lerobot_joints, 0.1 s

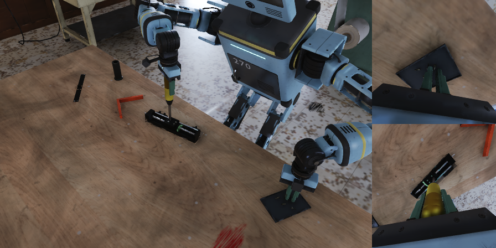R joints 139 36 -97 107 -75 89 90, 478 -146 213, 0 0 -100, -34 -94 0, 35. L joints 108 79 -94 114 74 -72 60, 444 429 22, 12 5 -99, -35 93 0, 10. Torso joints 360. Base. Camera 1092 535 879, -53 -50 -68, -70 72 1
{"right_j1.pos": 138.8, "right_j2.pos": 36.1, "right_j3.pos": -97.4, "right_j4.pos": 107.1, "right_j5.pos": -74.8, "right_j6.pos": 89.2, "right_j7.pos": 89.7, "right_grip.pos": 32, "left_j1.pos": 107.5, "left_j2.pos": 78.9, "left_j3.pos": -94.1, "left_j4.pos": 114.4, "left_j5.pos": 73.7, "left_j6.pos": -71.7, "left_j7.pos": 59.5, "left_grip.pos": 9, "t1.pos": 360.4, "forward.pos": 0.0, "left.pos": 0.0, "turn_left.pos": 0.0}

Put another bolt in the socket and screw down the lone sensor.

{"right_j1.pos": 138.5, "right_j2.pos": 36.1, "right_j3.pos": -97.6, "right_j4.pos": 107.1, "right_j5.pos": -75.2, "right_j6.pos": 88.9, "right_j7.pos": 89.7, "right_grip.pos": 23, "left_j1.pos": 107.0, "left_j2.pos": 78.6, "left_j3.pos": -94.3, "left_j4.pos": 113.6, "left_j5.pos": 73.4, "left_j6.pos": -71.0, "left_j7.pos": 59.2, "left_grip.pos": 9, "t1.pos": 360.3, "forward.pos": 0.0, "left.pos": 0.0, "turn_left.pos": 0.0}
